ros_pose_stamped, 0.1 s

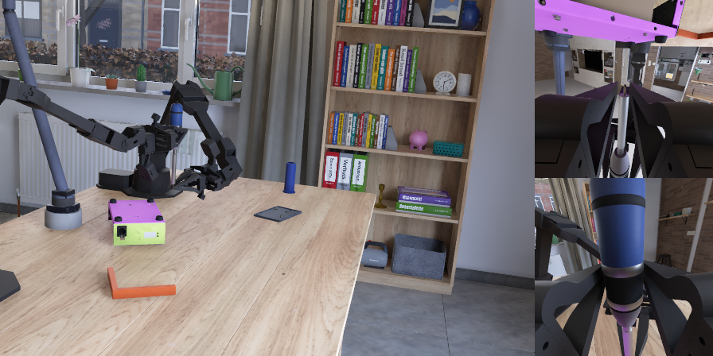R 309 73 1050, 42 90 8, 91 -42 -1, 34. L 306 68 898, -57 -81 -10, 82 -58 -1, 13. Camera 897 -1465 1298, -21 95 -22, 97 23 7
right_pose: {position: {x: 0.3085, y: 0.0727, z: 1.0501}, orientation: {x: -0.571, y: -0.363, z: -0.619, w: 0.398}}
right_gripper: {position: 0.0338}
left_pose: {position: {x: 0.3062, y: 0.0676, z: 0.8978}, orientation: {x: 0.658, y: 0.344, z: -0.595, w: 0.307}}
left_gripper: {position: 0.0128}

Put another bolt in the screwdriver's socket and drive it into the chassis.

right_pose: {position: {x: 0.3085, y: 0.0727, z: 1.0502}, orientation: {x: -0.571, y: -0.363, z: -0.619, w: 0.399}}
right_gripper: {position: 0.0295}
left_pose: {position: {x: 0.3068, y: 0.0701, z: 0.8981}, orientation: {x: 0.661, y: 0.342, z: -0.594, w: 0.306}}
